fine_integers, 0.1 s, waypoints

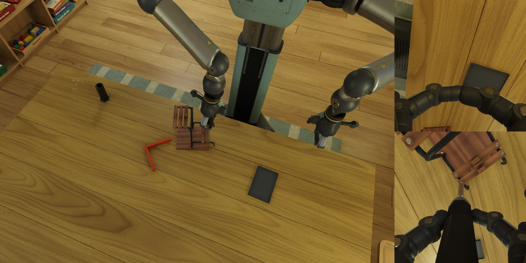R 505 -61 224, 1 -3 -100, -98 21 -2, 22, tips 0 -21 144, 23 78 145, 0 18 145, -23 77 145. L 455 344 261, -1 0 -100, 98 19 -1, 0, tips 0 7 127, 23 -88 141, 0 -4 130, -23 -80 144. Base. Camera 1106 123 1143, -50 -20 -85, -37 93 0
50514,-6077,22377,19667,-24386,421,2160,0,-2107,14412,2303,7806,14530,0,1823,14481,-2303,7716,14511,45461,34379,26122,-20031,-24179,97,0,0,702,12750,2303,-8814,14061,0,-437,12972,-2303,-7975,14384,0,0,0

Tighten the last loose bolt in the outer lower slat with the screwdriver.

50553,-5993,21051,19717,-24343,426,703,0,-120,13606,2303,7774,14544,0,-1076,12985,-2303,7718,14508,45550,34364,26090,-20065,-24207,128,0,0,504,12655,2303,-9185,13779,0,-60,12710,-2303,-8066,14372,8,34,2
